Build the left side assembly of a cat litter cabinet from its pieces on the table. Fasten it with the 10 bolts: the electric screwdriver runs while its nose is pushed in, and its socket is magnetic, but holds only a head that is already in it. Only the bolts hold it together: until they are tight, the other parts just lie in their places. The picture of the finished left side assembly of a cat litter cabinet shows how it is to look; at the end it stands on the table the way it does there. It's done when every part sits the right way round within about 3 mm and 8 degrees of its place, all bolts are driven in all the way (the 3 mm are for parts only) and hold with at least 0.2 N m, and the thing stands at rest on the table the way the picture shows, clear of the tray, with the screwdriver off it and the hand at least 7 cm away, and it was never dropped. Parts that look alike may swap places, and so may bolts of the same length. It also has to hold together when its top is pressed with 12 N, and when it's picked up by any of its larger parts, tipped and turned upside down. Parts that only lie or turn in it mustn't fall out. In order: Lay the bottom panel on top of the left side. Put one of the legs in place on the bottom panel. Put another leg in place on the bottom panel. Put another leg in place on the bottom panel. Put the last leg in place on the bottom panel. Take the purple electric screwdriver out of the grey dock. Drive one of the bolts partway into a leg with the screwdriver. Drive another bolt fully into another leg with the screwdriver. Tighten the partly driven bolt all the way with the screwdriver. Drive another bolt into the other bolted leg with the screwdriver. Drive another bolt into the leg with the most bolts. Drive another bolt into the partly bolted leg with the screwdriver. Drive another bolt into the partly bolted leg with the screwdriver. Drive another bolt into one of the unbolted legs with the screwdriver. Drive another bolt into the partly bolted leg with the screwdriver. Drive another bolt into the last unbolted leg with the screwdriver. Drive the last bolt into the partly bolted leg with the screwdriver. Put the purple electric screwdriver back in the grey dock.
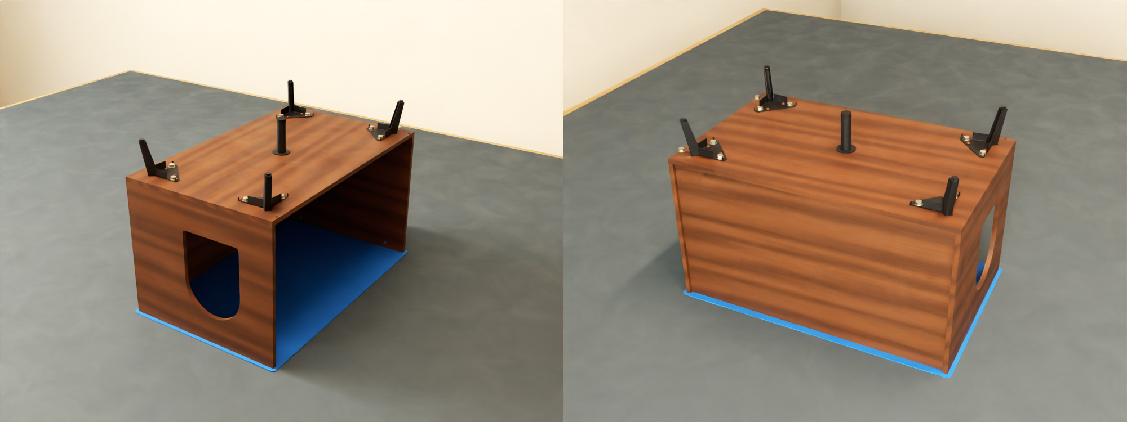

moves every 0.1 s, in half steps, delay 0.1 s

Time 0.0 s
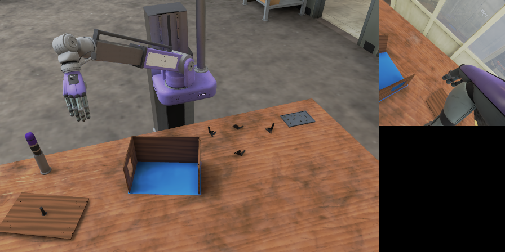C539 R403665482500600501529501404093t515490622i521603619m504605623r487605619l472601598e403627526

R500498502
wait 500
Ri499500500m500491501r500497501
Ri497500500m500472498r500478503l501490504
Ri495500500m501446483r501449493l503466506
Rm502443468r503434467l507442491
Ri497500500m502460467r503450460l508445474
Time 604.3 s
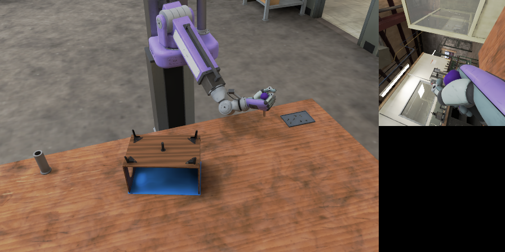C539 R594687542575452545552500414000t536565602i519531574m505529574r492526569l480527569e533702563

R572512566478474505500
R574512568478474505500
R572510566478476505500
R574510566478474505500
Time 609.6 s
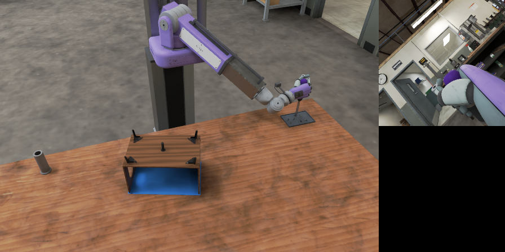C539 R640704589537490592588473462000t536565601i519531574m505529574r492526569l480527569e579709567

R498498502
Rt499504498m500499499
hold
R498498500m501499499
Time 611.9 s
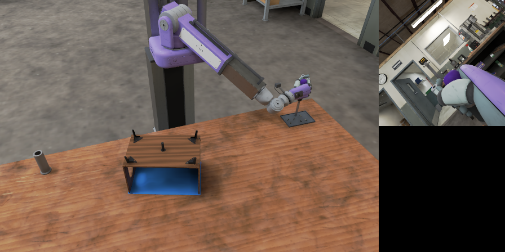C539 R640705589537490592588473462000t537565602i519531574m506529574r492526569l480527569e579709567

R486500501500492500500
R478500499498490502500i500499489m500499499
R474500499498490502500
R472498498500490500500l503500483
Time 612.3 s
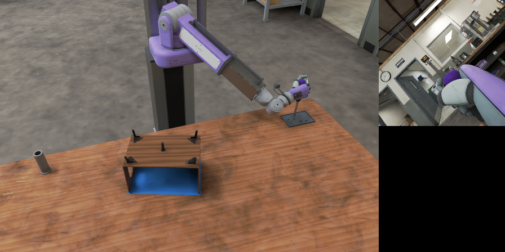C539 R636705589532491594591473467000t536565602i519531574m506529574r492526569l480527569e578709565

R474498497500490500500
R474498497500488500500
R472498500500488500500r499503484
R472498500500486500500l503500483
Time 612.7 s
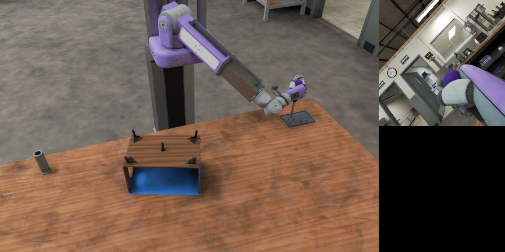C539 R631705589524491597593473474000t536565602i519531574m506528574r492526569l480527569e576709562

R472498500500486500500
R474498497500488500500
R472498498500488500500m500500499
R472498498500488500500r500503484
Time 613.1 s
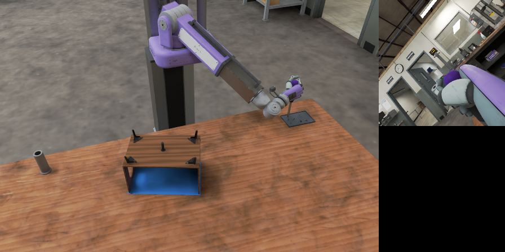C539 R625705588515491598595473483000t536565602i519531574m506528574r491526569l480527569e574709559

R474498497500488500500i501499488
R480498499500490500500
R486498499500494500500
hold
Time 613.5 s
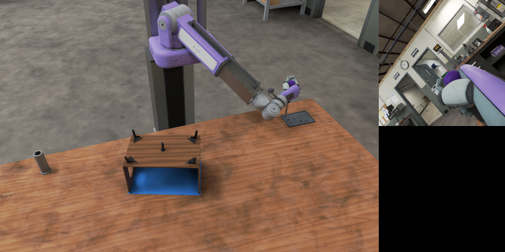C539 R621705588509491599596473489000t536565602i519531574m506529574r492526569l480527569e573709557

hold
R496498500m500501498
hold
hold
Rm500500499l502500483
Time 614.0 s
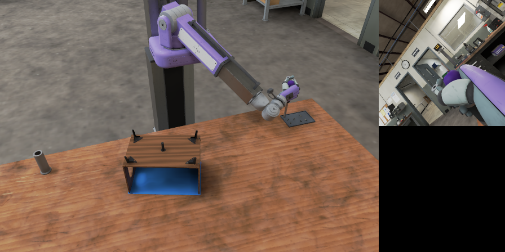C539 R620705588509491599596473489000t536565602i519532574m506529574r492526569l480527569e573709557

hold
hold
Ri502500489l503500483
hold
hold
Rt498505498
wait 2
Rt498505497
Ri501499488
hold
Rm500499499l503500483
hold
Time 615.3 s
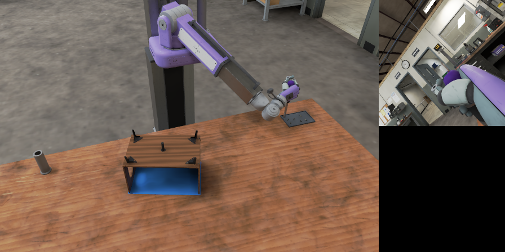C539 R620705588509491599596473489000t536565602i519532573m506528574r492526569l480527569e573709557

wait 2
Ri500499489
hold
Rt498505496m500500499
hold
Rl504500482
hold
Rr500503484
Rt499504498
Rl503500483
hold
Rt498504498
R500494500m500501499
R500482500
R502476498500502504500
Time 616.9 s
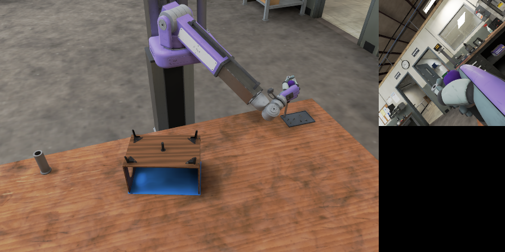C539 R621704588509490599596473489000t536566601i519532574m505529574r492526569l480527569e573708557

R506480494500506508500
R513490489499512514500i501498488l503500483
R521500485499518520500
R523506481501520524500m500500499
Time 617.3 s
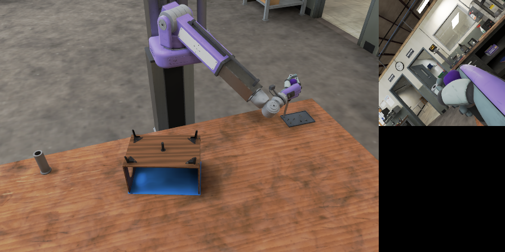C539 R624702586517491598597482482000t536566601i519531573m505529574r492526569l480527569e572704557

R525510479503522524500
R525512475503524526500
R525512473503526526500
R524514471501526526500m500499499
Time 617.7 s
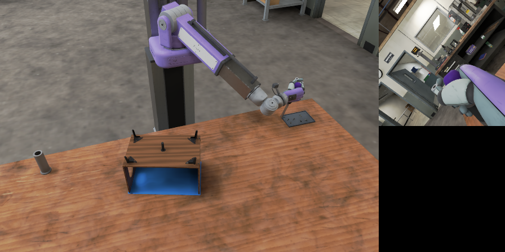C539 R630705580534492594594500466000t536566601i519531573m505529574r492526569l480527569e570702558

R526516470501526526500
R528516470504526528500i501499489
R528516470504526528500
R530516470502526528500
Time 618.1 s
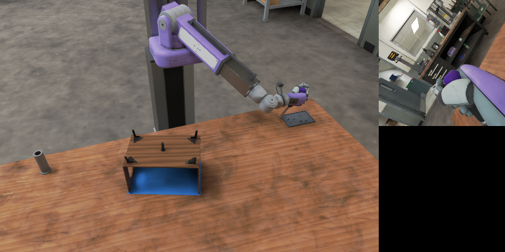C539 R637709574550498586585518451000t536566601i519531573m505529574r492526569l480527569e570699560

R532518470502524528500
R532518472502526528500
R531518474501526526500
R531518476501528526500
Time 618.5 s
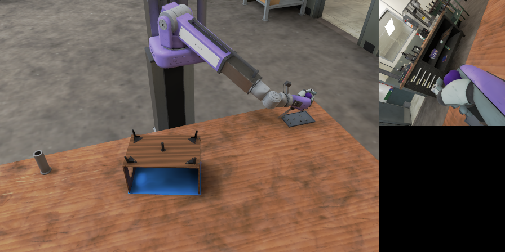C539 R644714567564506577571534438000t536566601i519531573m505528574r492526569l480527569e573695562

R531518474501528526500
R530518472501528526500m500500499l502500483
R530518472501526526500t497505498
R530520472503526526500
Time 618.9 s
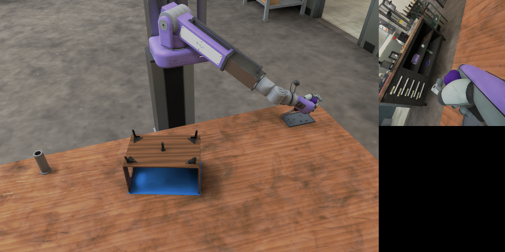C539 R652719561575517564551546428000t536565601i519531573m505529574r492526569l479527569e579692564

R532524472503526526500l503500483
R532526470505526526500
R528526468505526524500m500501499
R526526468503524522500
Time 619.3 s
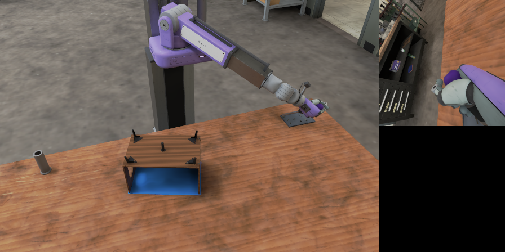C539 R659726554582527551529556423000t536565602i519531573m505529574r492526569l480527569e587691565

R522526471503522518500t498505497
R515526477501518512500
R503526490500510508500
R496524500500504504500
